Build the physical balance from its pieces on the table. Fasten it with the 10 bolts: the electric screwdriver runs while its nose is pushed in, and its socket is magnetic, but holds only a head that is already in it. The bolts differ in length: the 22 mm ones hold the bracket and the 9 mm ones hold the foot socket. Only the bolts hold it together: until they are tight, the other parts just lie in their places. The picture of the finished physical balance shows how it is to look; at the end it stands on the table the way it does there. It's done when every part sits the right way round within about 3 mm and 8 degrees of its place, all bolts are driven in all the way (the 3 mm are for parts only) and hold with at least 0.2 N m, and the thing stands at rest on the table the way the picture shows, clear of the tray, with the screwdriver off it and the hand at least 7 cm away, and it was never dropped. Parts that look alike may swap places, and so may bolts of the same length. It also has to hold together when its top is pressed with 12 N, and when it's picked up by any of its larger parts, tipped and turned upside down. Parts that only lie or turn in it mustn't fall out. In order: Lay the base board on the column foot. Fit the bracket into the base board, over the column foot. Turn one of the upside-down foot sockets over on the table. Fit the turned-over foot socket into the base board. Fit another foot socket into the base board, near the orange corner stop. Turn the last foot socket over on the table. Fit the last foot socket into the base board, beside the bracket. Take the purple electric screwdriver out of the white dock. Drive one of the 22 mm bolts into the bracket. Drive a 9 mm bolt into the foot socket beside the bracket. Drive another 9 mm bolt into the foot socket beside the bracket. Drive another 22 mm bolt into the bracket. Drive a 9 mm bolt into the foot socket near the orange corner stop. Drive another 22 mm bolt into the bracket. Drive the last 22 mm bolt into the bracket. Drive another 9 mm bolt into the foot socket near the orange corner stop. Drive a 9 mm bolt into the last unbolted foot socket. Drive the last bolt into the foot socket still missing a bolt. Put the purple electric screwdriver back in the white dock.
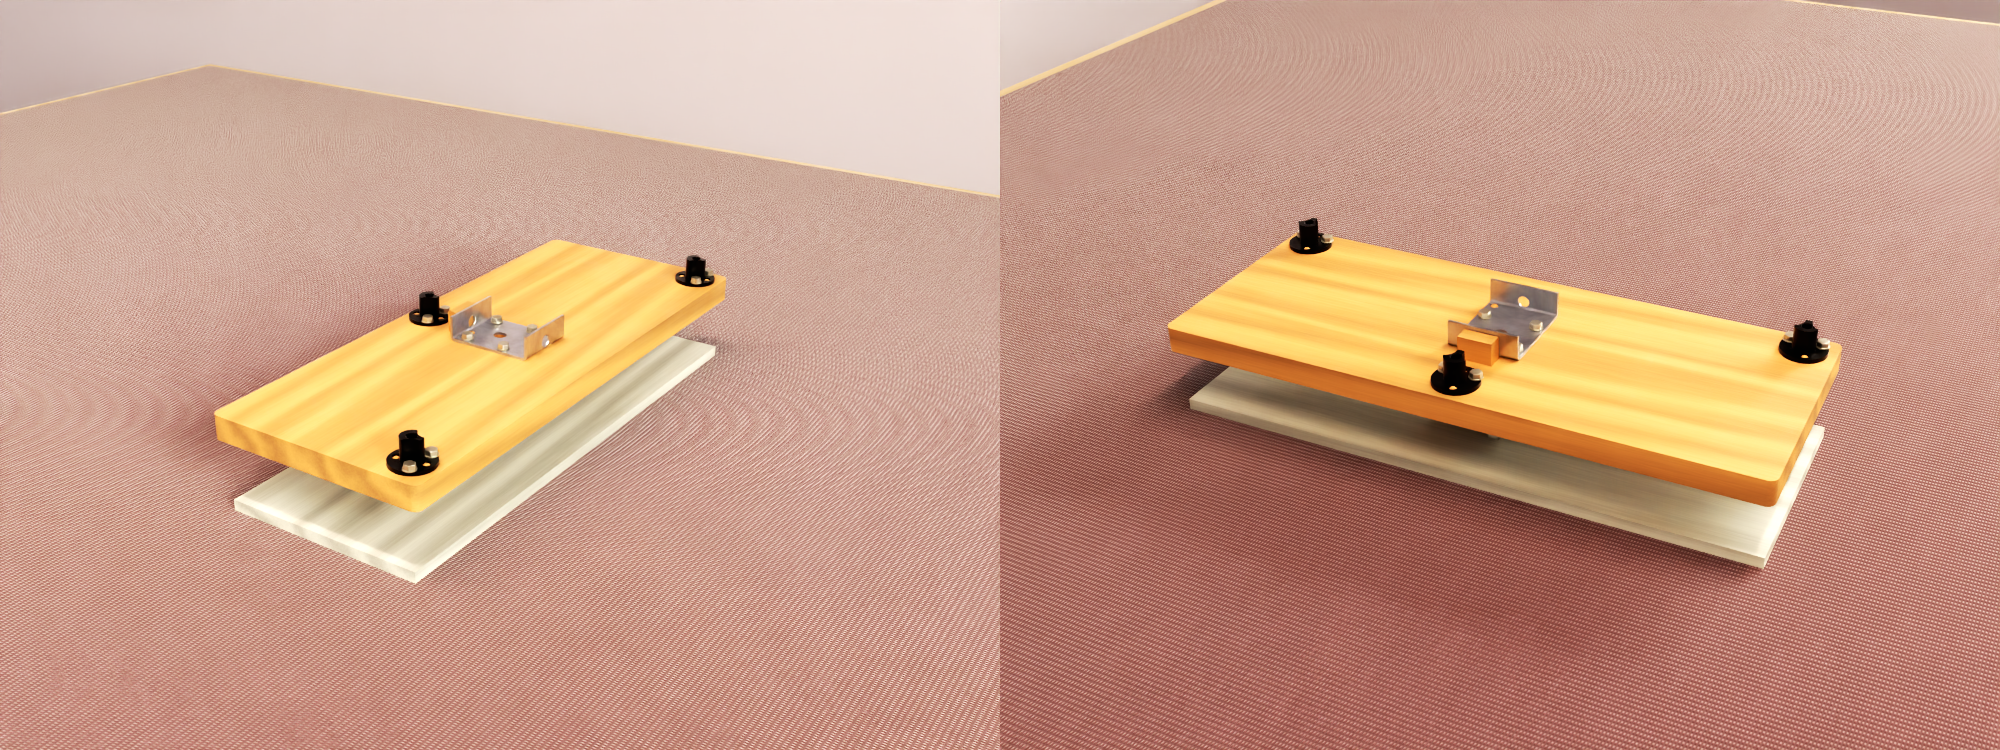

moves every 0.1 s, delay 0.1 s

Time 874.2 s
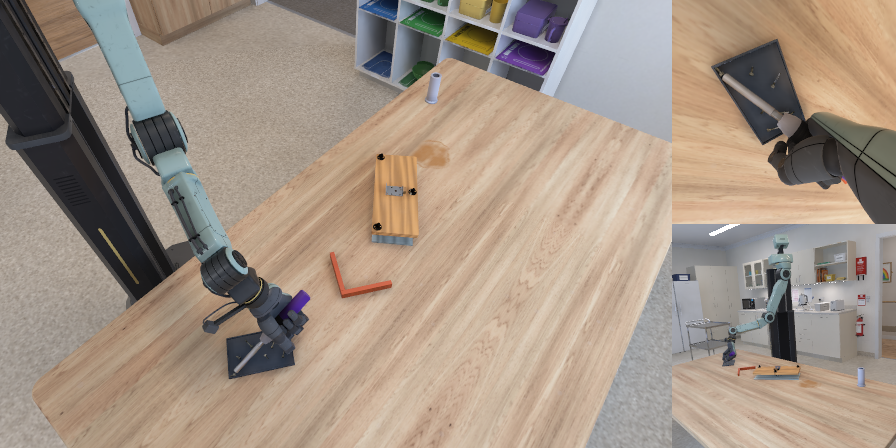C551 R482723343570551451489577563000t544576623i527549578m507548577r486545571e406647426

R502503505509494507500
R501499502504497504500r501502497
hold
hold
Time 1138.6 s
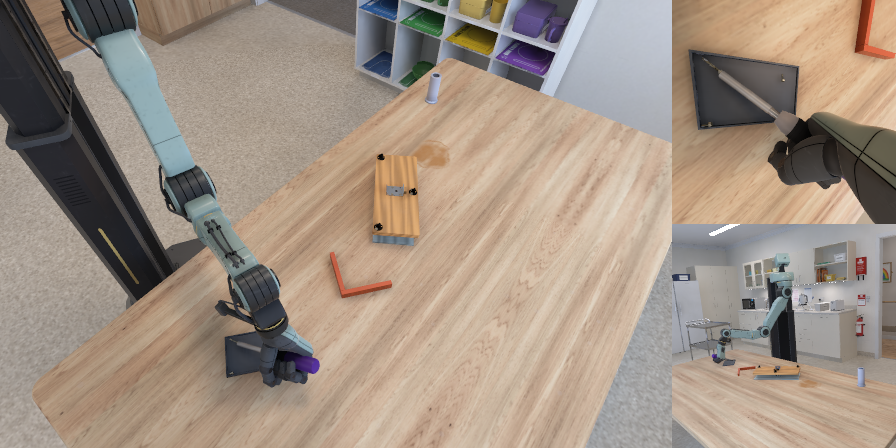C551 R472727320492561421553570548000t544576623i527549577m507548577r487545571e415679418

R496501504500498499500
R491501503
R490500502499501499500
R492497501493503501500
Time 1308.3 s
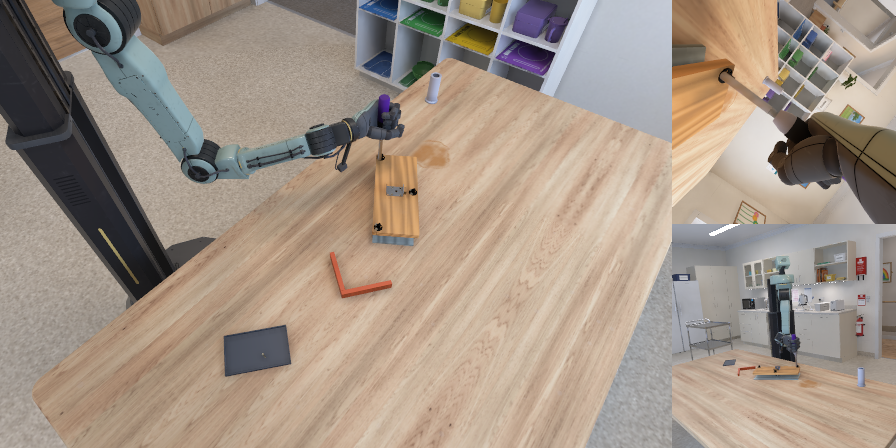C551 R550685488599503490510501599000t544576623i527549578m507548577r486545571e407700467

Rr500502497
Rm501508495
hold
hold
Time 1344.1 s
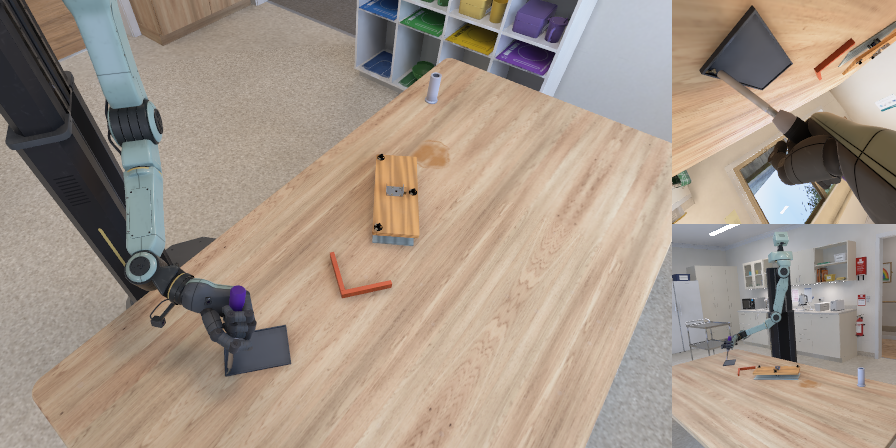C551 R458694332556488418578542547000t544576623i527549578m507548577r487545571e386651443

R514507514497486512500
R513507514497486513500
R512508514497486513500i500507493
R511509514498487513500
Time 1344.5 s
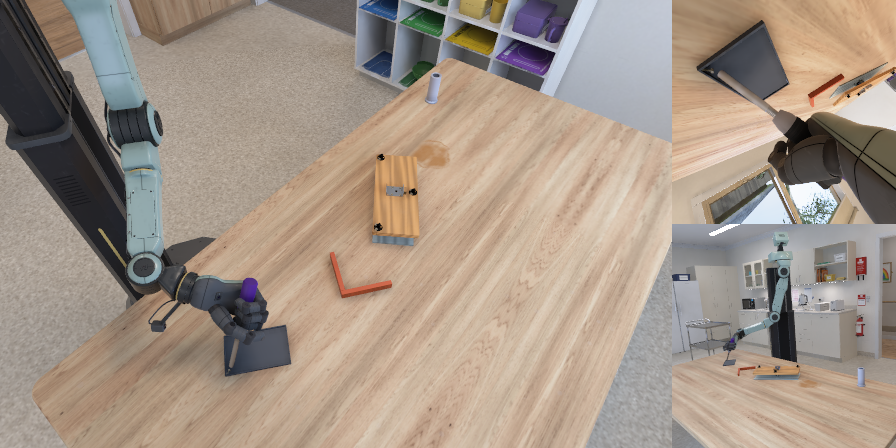C551 R464697339574495433557557559000t544576623i527549577m507548577r487545570e387650440

R510511514498487514500
R510511513498487514500m500508496
R510512512498488514500
R509513512499489515500
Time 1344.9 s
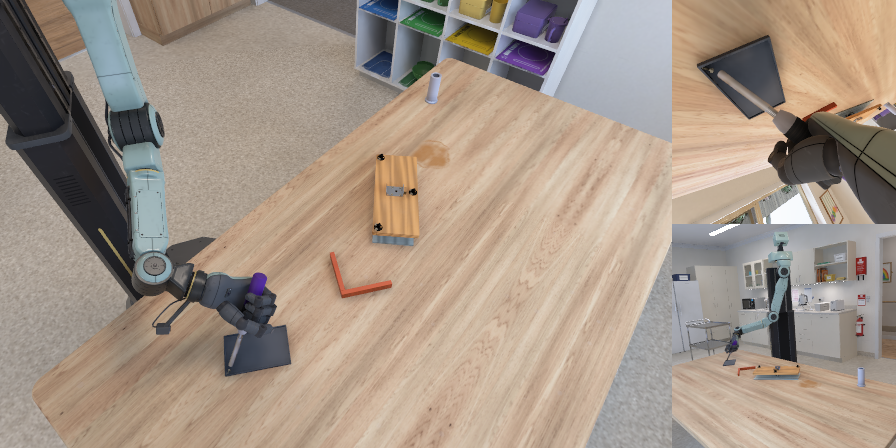C551 R470703346585508449532569565000t544576623i527549577m507548577r487545570e390649437

R508513513499489516500
R507513512499489516500r500502498
R507515511499490516500i501507493
R506515511499490516500m501508495
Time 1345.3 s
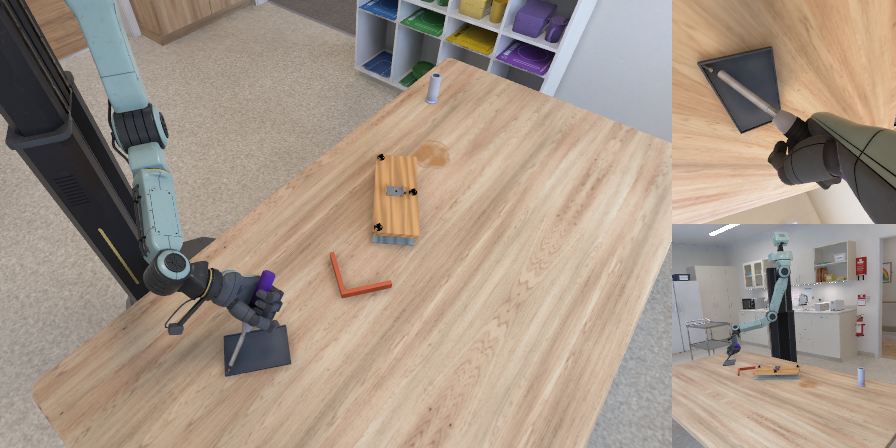C551 R473711352589526463505575566000t544576623i527549578m507548577r487545571e394647434

R505516510500490517500
R504518510500491518500
R503517509500492518500
R502517508500492518500
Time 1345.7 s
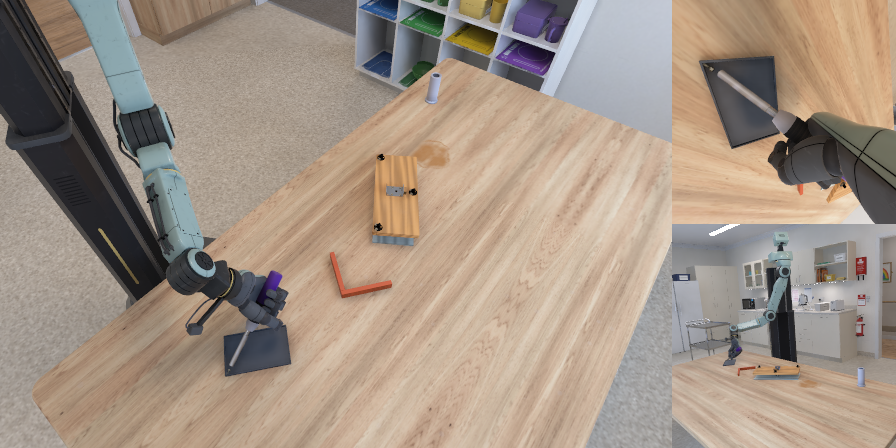C551 R475720357584547475477574563000t544576623i527549578m508548577r487545571e400645430

R501512505500495513500
Rm499508495
hold
hold
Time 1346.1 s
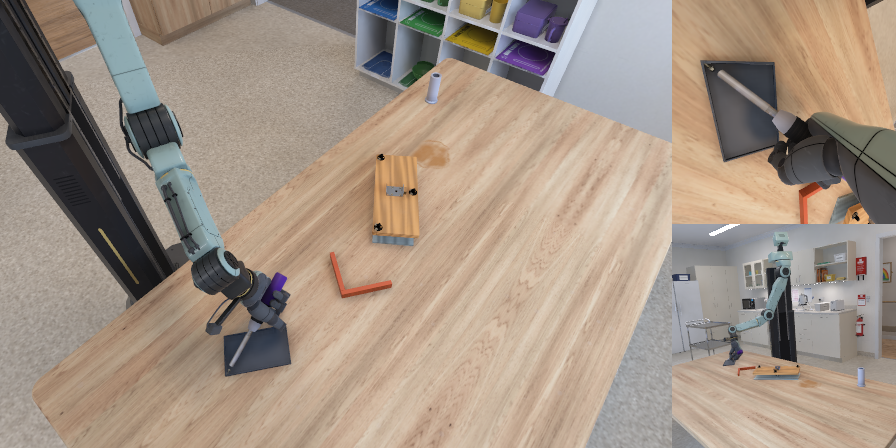C551 R475724359578559480463570561000t544576623i527549577m507548577r487545571e403643428

R499499501500500501500
hold
hold
R500499500
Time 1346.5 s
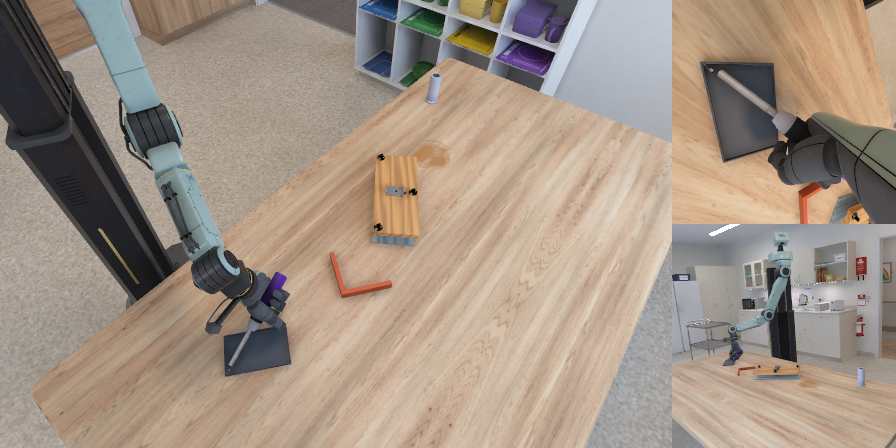C551 R475724360578559479463570561000t544576623i527549577m507548577r487545571e403643428

Rr499502497
hold
hold
Rr500502497
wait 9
Rm501508496
Rr501502497
hold
hold
Rr500502497
Rm499508495
hold
Rr499502497
hold
hold
hold
hold
Rr500502498
hold
hold
hold
hold
hold
hold
hold
hold
R499500499r500502497
R499503499500499501500
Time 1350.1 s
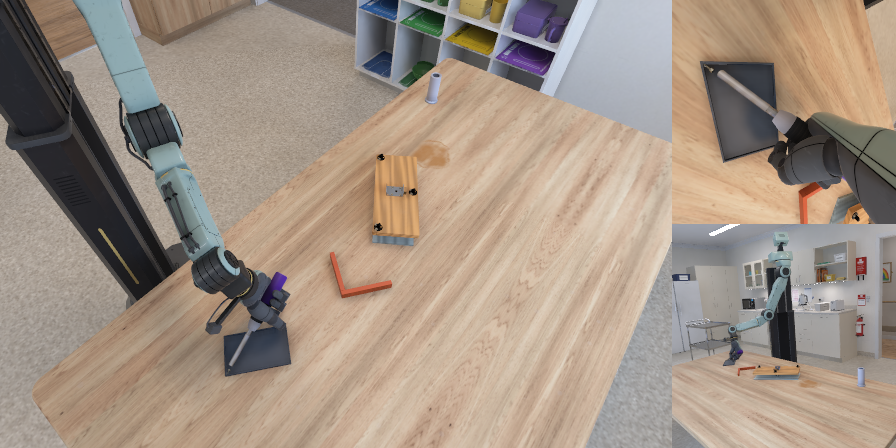C551 R475724360578559479463570561000t544576623i527549577m507548577r487545571e403643428

R498504499500498501500
R498503499500497501500
R498502499
R498501498501499500500
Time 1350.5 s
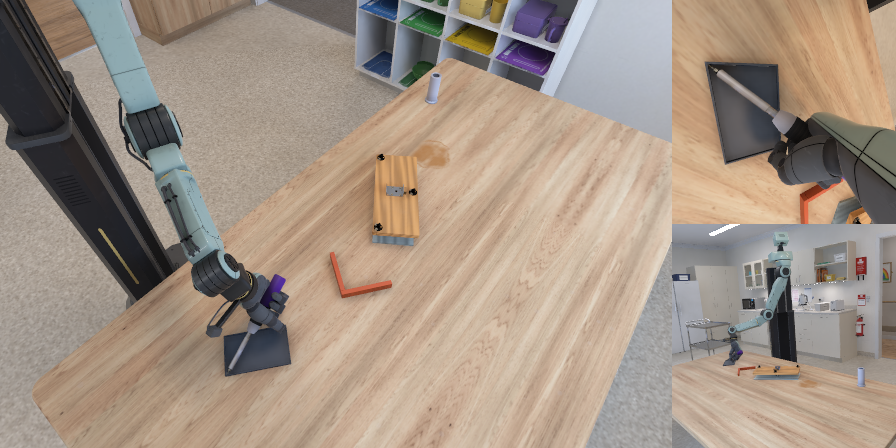C551 R474726359578559481461570559000t544576623i527549577m507548577r487545571e404642426

R498500497
R498500497
R499499496499502496500m501508496
R500496495495505491500
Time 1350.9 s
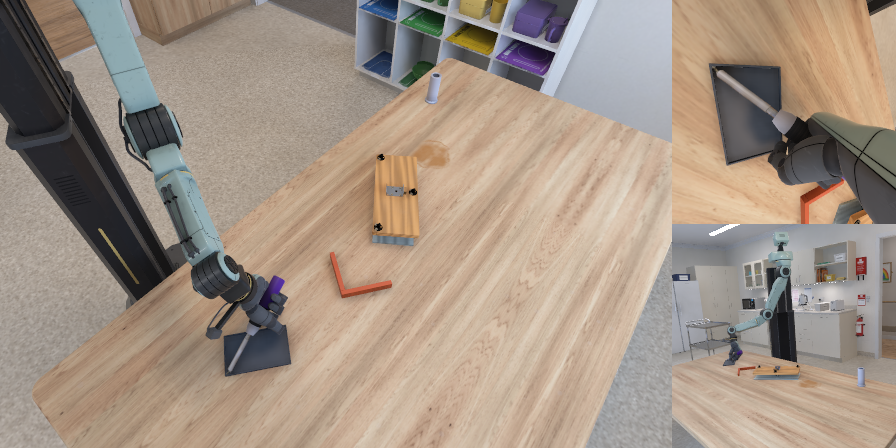C551 R474726358578559481461571559000t544576623i527549577m507548577r487545571e403642426

R499494494493506487500
R498493495493507486500m500508495
R499493494493507485500r500501497
R499493495492507485500
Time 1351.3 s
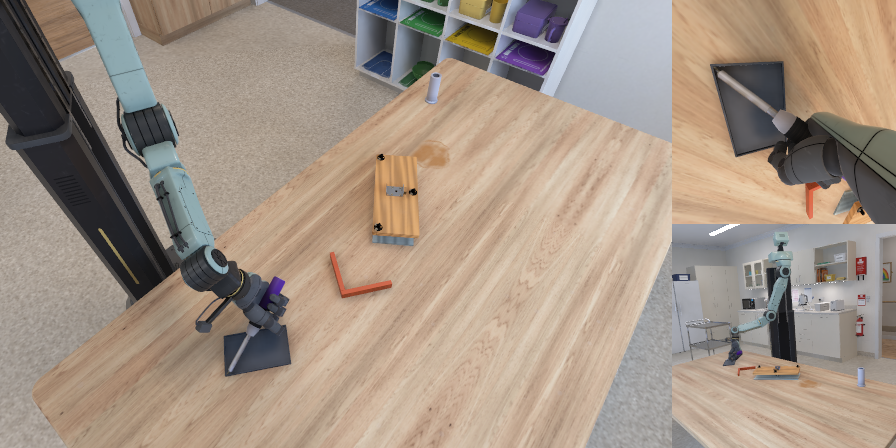C551 R475723355584542467480582554000t544576623i527549577m507548577r487545571e397647435

R498493495492508486500
R497493495492507486500
R496493496492507485500
R496492497492507485500
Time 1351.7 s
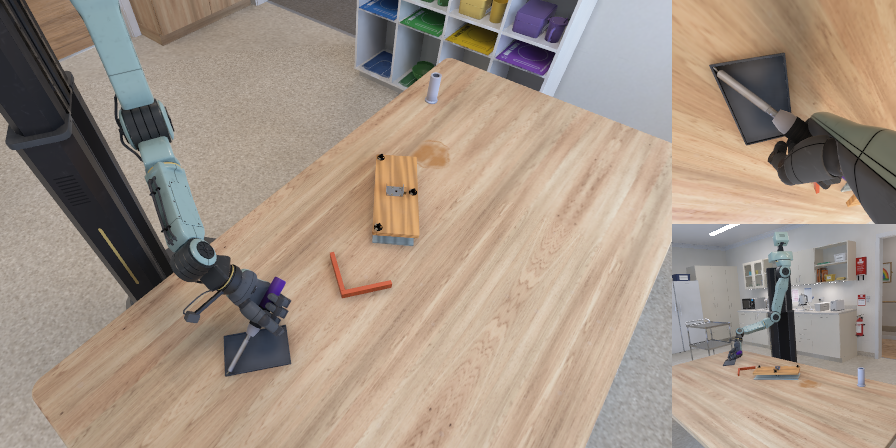C551 R474719353586521453503590544000t544576623i527549577m507548577r487545571e391651444

R496492497492507485500
R495492496492507485500
R495493496492507486500
R495493497492507486500
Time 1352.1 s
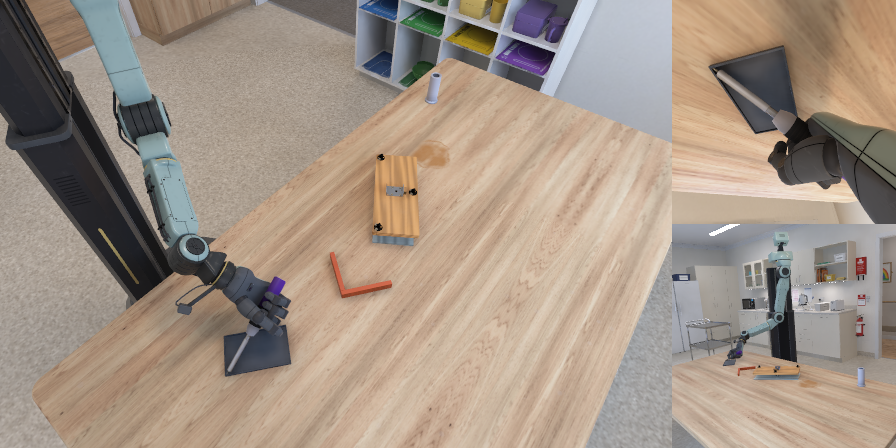C551 R473714351581497442526591531000t544576623i527549577m507548577r487545571e388652451

R495493498492506486500m499508495
R495494498492505487500
R495495498494505489500
R495495497
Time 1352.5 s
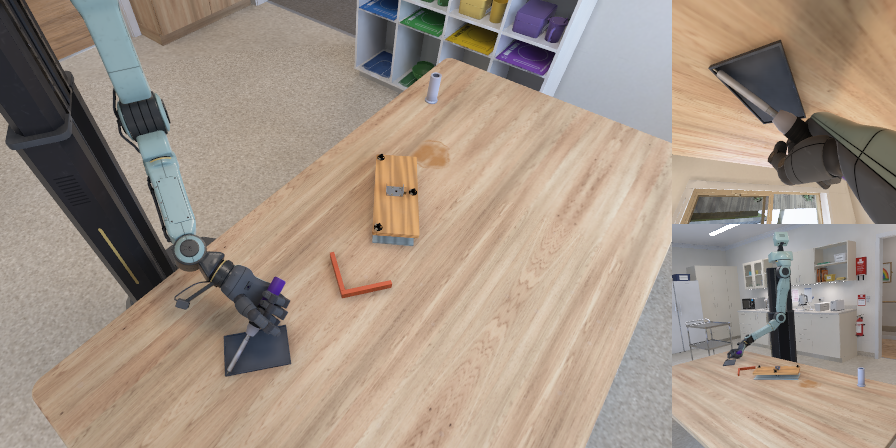C551 R471710350572476435545587517000t544576623i527549577m507548577r487545571e387653453

R496495496499500498500
R498497498
R500499500500498501500
R502500502502495505500
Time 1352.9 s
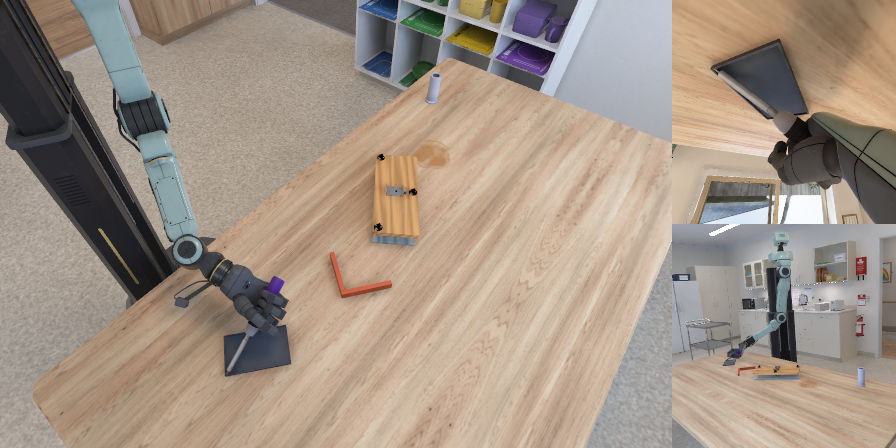C551 R470709350570473434549586516000t544576623i527549577m507548577r487545571e387653454

R504501503505494509500m500508496
R505503503507493512500
R505504503508492513500
R505505502508492513500
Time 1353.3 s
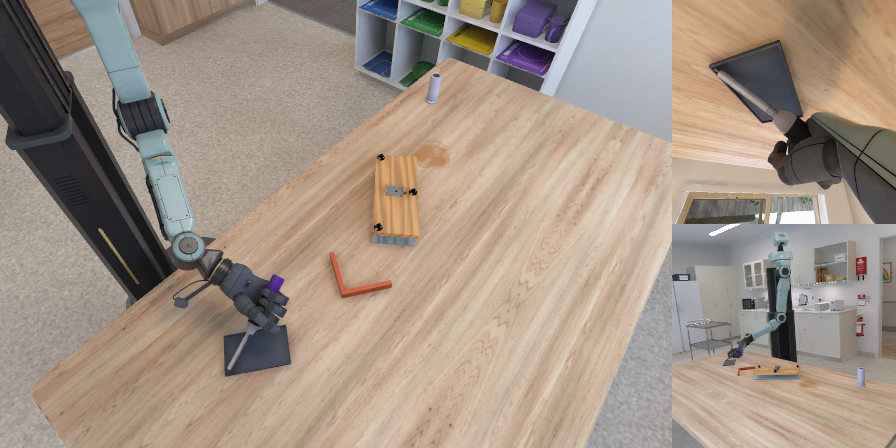C551 R472711352578488439535590526000t544576623i527549577m507548577r487545571e387653453

R504506502509492514500m500508495
R504506502509492514500
R504506503509492514500
R503506504509491514500
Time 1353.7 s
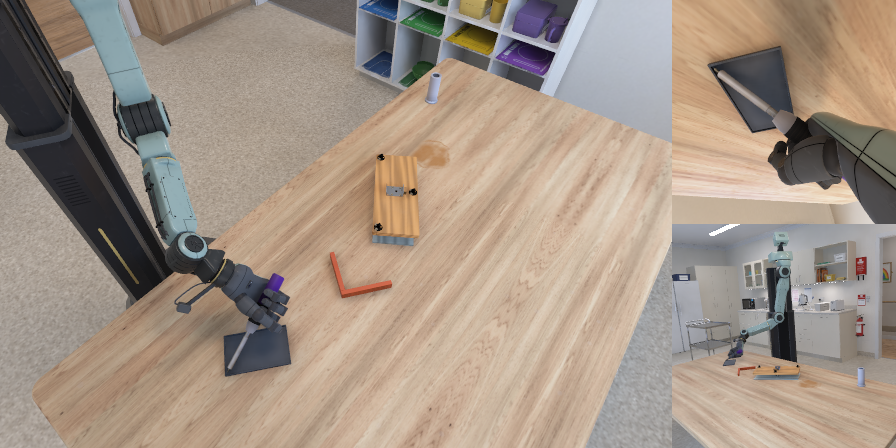C551 R474715354585511449512591540000t544576623i527549577m507548577r487545571e390651447

R502506504509491514500
R502506504509492514500
R502506504509492515500
R502506505509492515500
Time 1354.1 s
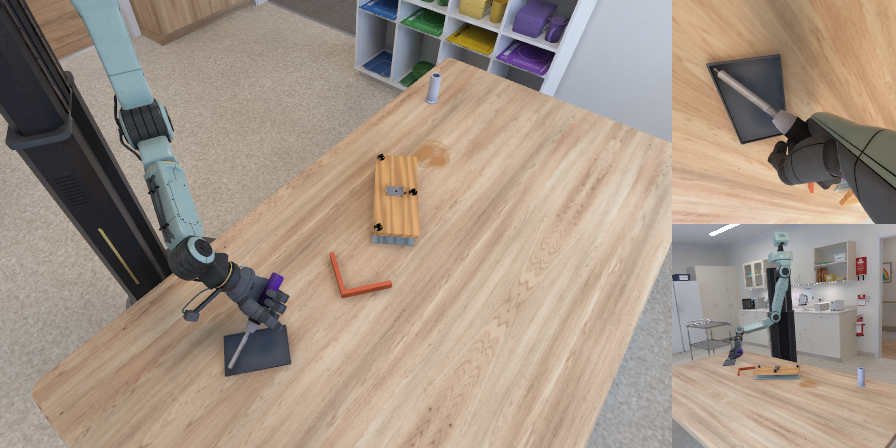C551 R474719356586534463489585552000t544576623i527549577m507548577r487545571e395649438

R502505505509492514500
R501505506509491514500
R500504506508492513500
R500502504505495508500
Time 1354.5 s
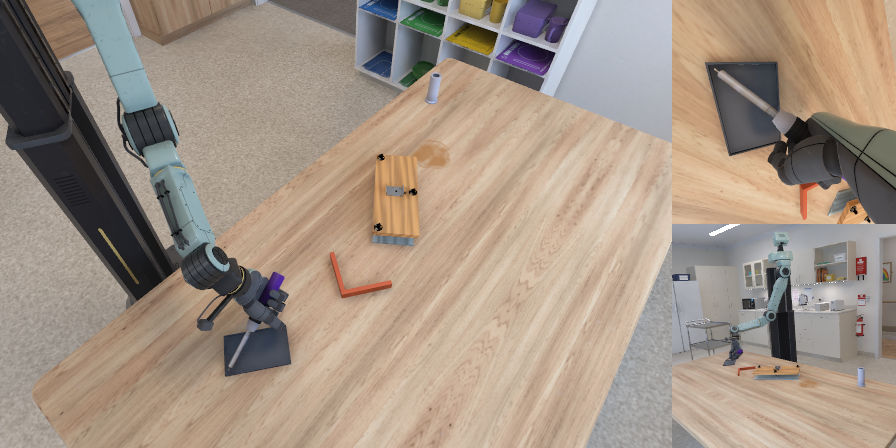C551 R474723359581555479466573558000t544576623i527549577m507548577r487545571e402644429

hold
Rr499502498
R500499501500500501500i501508494
hold
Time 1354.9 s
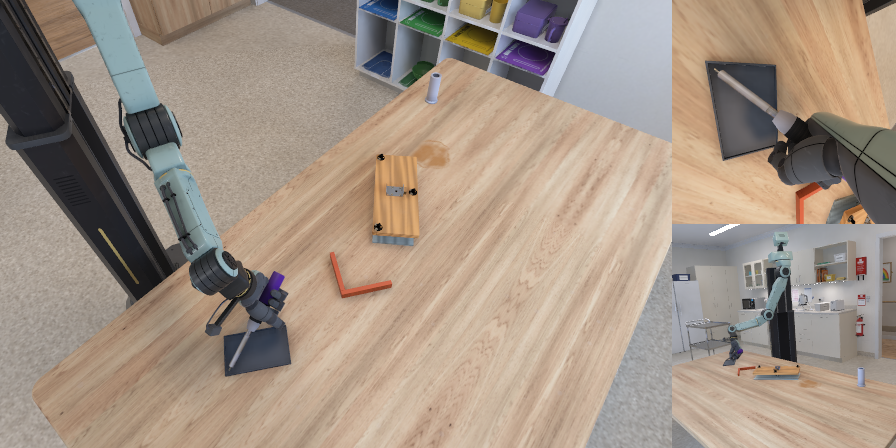C551 R474723360579559483461570559000t544576623i527549577m507548577r486545571e403643428

hold
hold
Rr500502497
hold
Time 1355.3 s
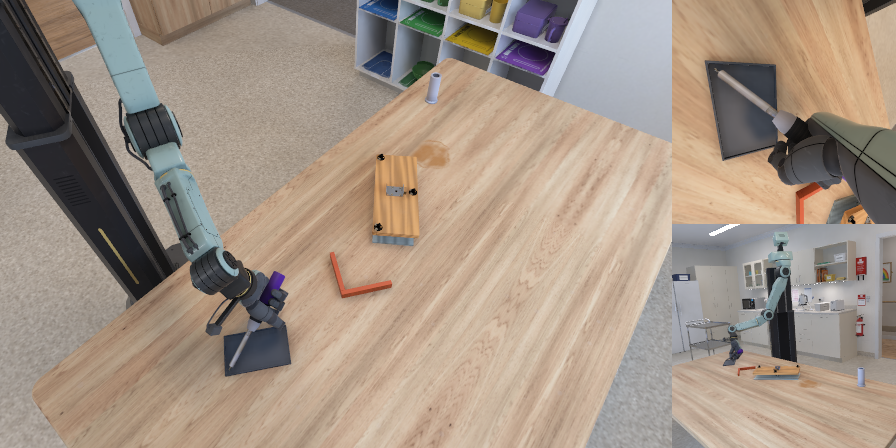C551 R474724360579559482461570559000t544576623i527549578m507548577r486545571e403643428

Ri501507493
Rr500502497
hold
hold
hold
Rr500502497
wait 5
Ri500507493
hold
hold
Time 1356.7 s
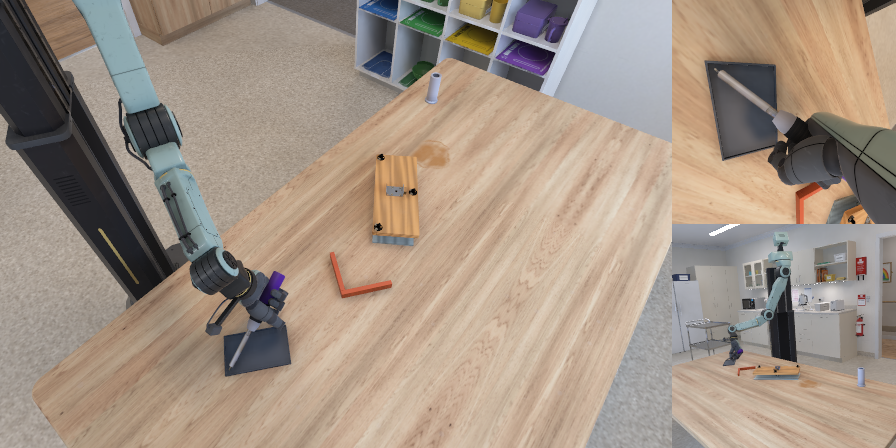C551 R474724360579559482461570559000t544576623i527549578m507548577r487545571e403643428

hold
hold
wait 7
Ri501507492
hold
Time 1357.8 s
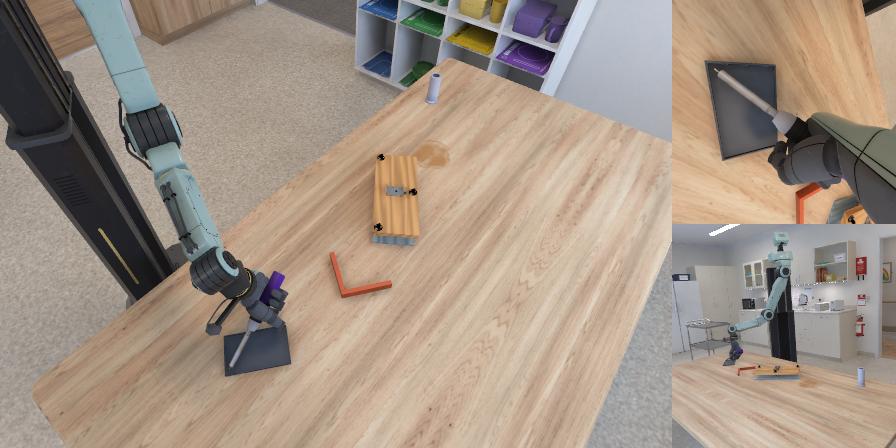C551 R474724360579559482461570559000t544576623i527549578m507548577r487545571e403643428

hold
hold
hold
Ri501507493
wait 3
R500499504499498502500
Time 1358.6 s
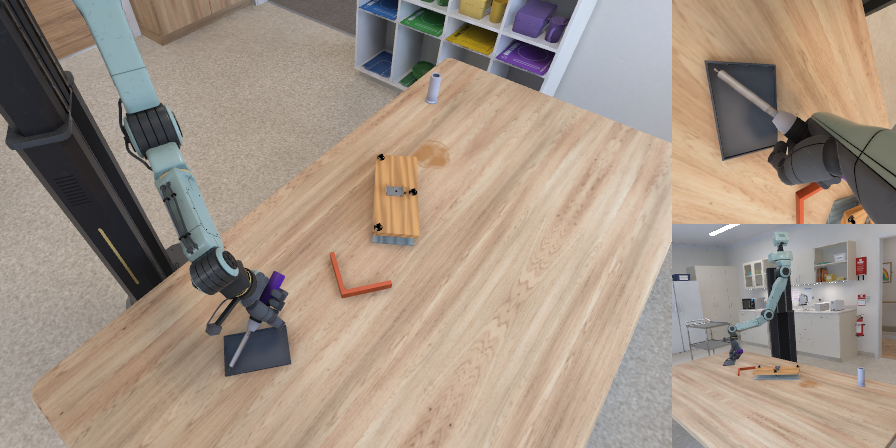C551 R474724360579559482461570559000t544576623i527549577m507548577r487545571e403643428

R502499514496492503500
R503500523493486505500
R504501526492484505500
R505502526492484505500
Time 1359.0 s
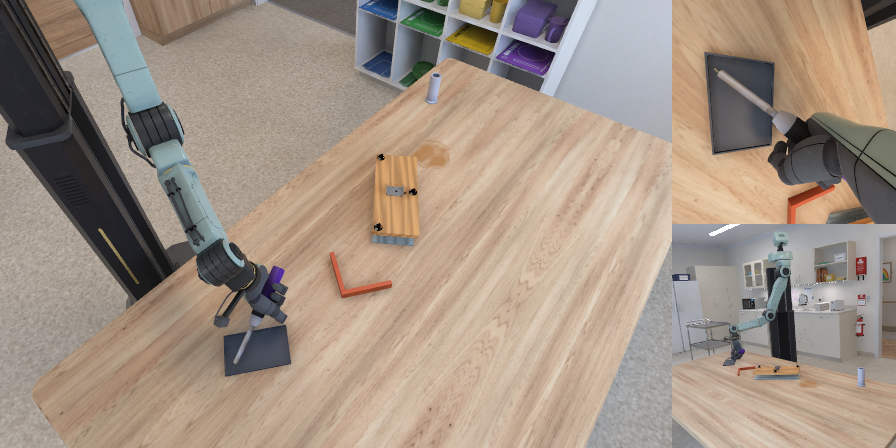C551 R475724367578562490449572547000t544576623i527549577m507548577r487545571e402646434

R504502525492483505500
R504501525493483505500m501508495
R503501524493484506500
R503501522492484505500
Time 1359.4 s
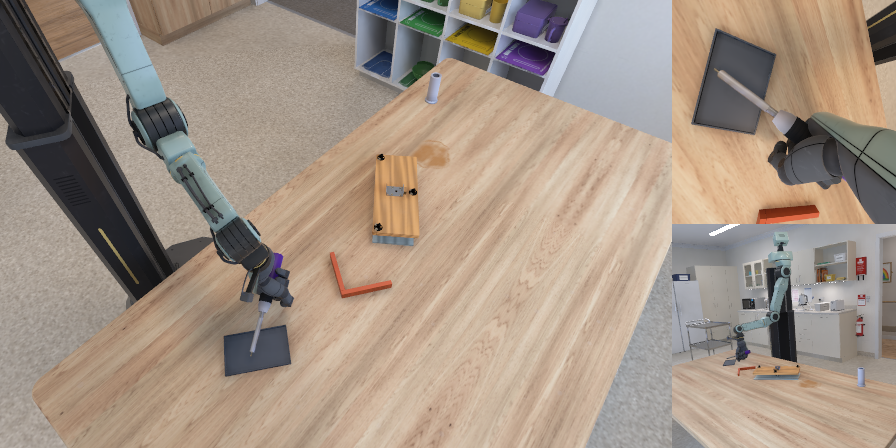C551 R477725379575566502435573524000t544576623i527549577m507548577r487545571e401648442

R501501521493483505500m500508495
R500500520493483505500
R499500519493483505500
R498501519493483505500m499508495
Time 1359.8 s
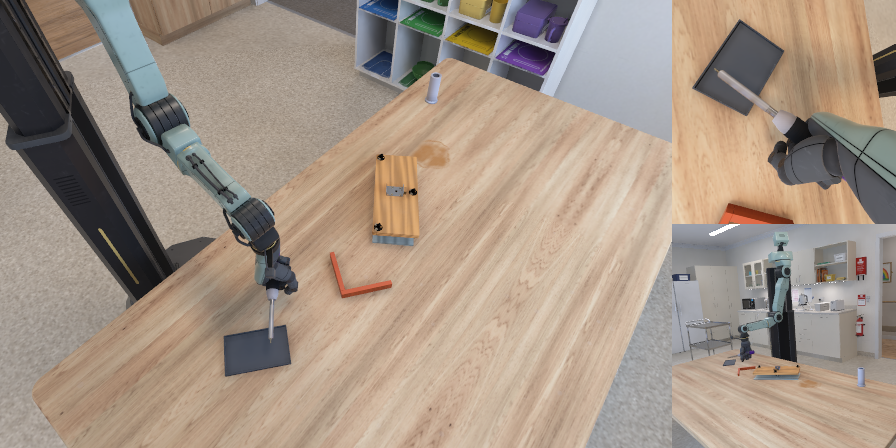C551 R477726388568572512428569497000t544576623i527549577m508548577r487545571e400650449

R498502518493484505500
R498501517493484505500
R499501516494483506500
R499502514494483506500
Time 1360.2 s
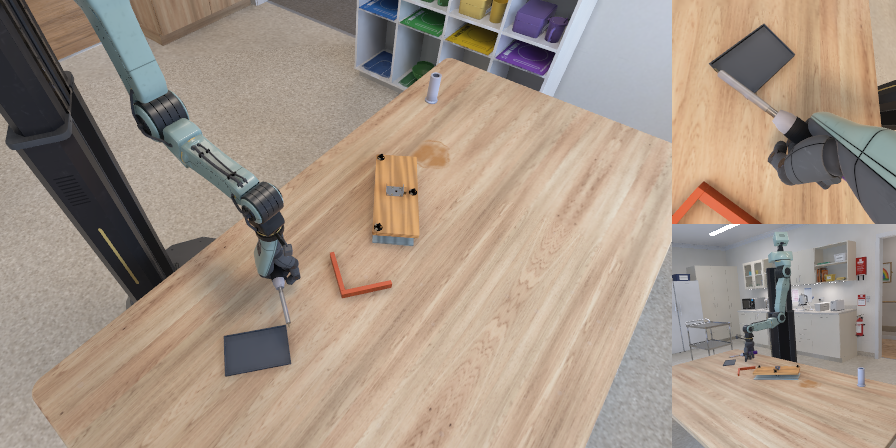C551 R475727397559578521427562471000t544576623i527549577m507548577r487545571e398651454

R499502513493483505500
R498501513493484505500
R499500513493484505500
R499500512493483505500
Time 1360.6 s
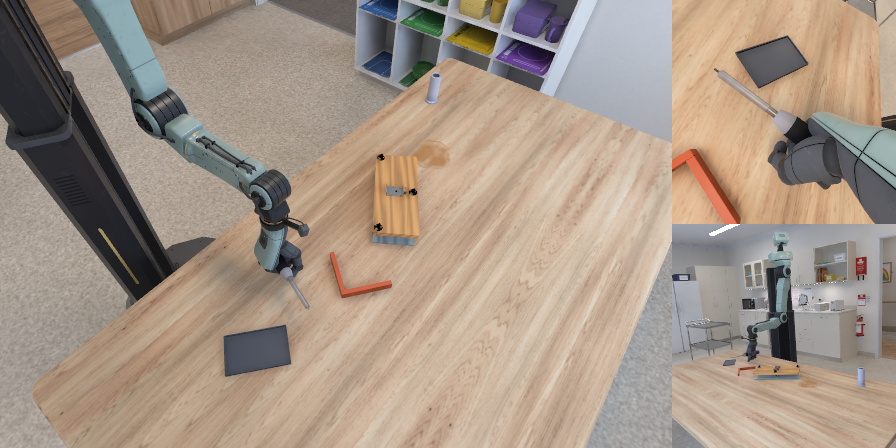C551 R474728403546585526433553447000t544576623i527549577m507548577r487545571e396652457

R499500510494483506500
R500500509494484506500
R501499509493484505500
R501497509493483505500i500508493
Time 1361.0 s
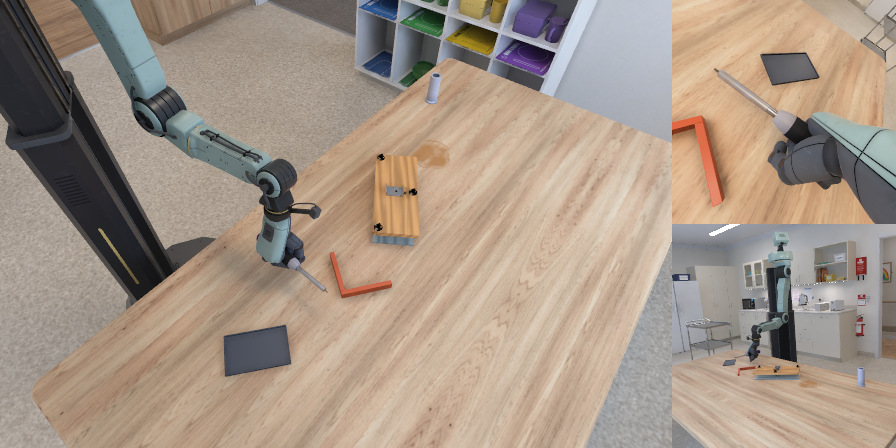C551 R473729407532591528446541427000t544576623i527549577m507548577r487545571e394653460

R502496508493483506500
R503496507493484506500m500508495
R503496507493484506500
R503495507493484506500
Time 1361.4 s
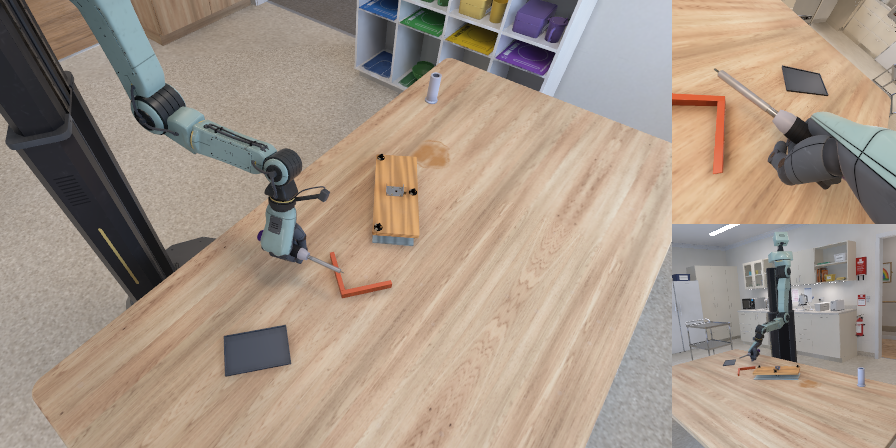C551 R474728411517596524464529411000t544576623i527549578m507548577r487545571e393653462

R504494506493484506500
R505494506493484506500
R506493506493484506500
R506492505493484506500
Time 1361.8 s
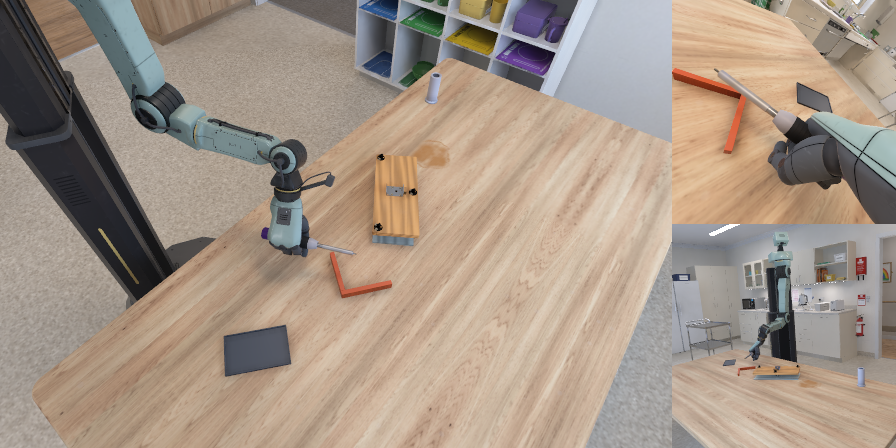C551 R475726413502599516486517402000t544576623i527549578m507548577r487545571e393653463

R507492505493484506500
R508491505493484507500i501507493
R509490506492484507500
R510489506492484506500
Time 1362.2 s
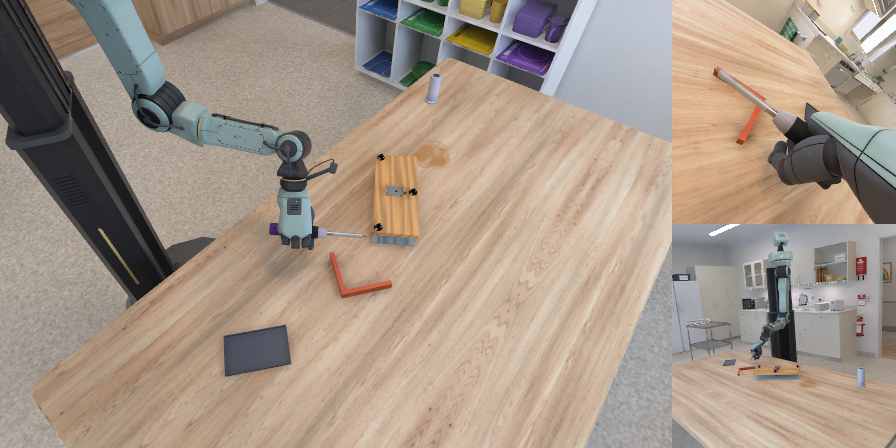C551 R478723415489599505509506401000t544576623i527549578m507548577r487545571e394653465

R511489506492484506500r500503498
R512489507492485507500
R513489509492485507500
R514488509492485507500
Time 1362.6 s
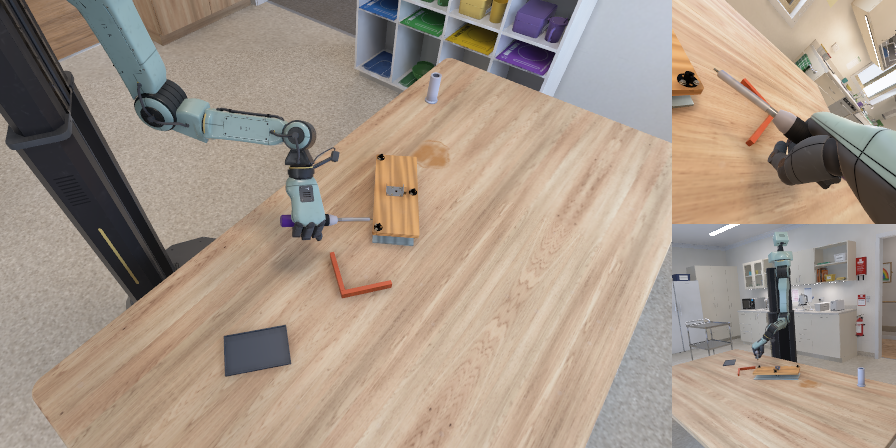C551 R482718417479597488533496406000t544576623i527549578m507548577r487545571e395653466

R514486509492485506500r500502497
R514486510492485506500
R515486511491485507500
R517486512491486507500
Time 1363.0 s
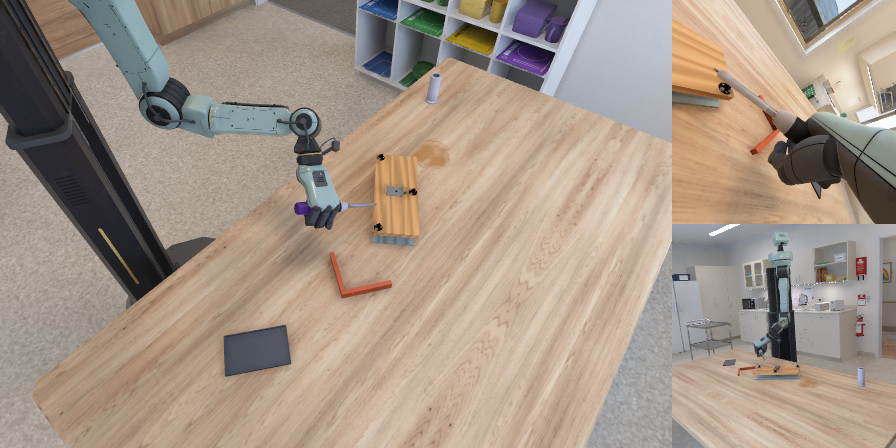C551 R488712420474592470555489417000t544576623i527549578m507548577r487545571e397653467

R518485513491486507500i501507493
R518483514491486507500
R518483515490486506500
R519483516490486506500
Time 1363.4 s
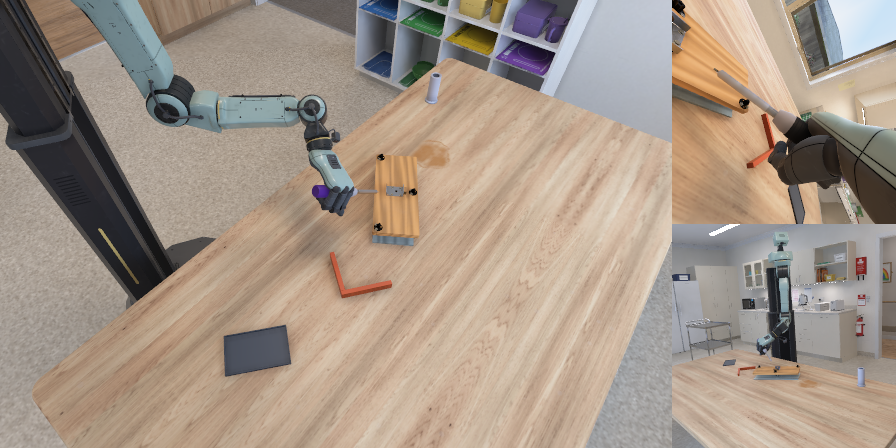C551 R496705425473583451573485433000t544576623i527549578m507548577r487545571e401652469

R519483517490486507500
R520483518490486506500
R520483519489487506500
R520482520489487506500r499502497
